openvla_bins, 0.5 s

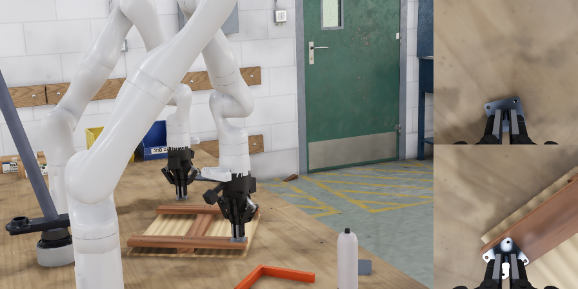R 52 204 1503, 6 98 21, -66 -12 74, 7. L -114 145 1985, 5 98 21, 93 3 -36, 6. Camera 584, -5 -98 -21

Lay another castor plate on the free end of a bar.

128 124 127 128 128 128 62 123 95 106 130 190 141 1
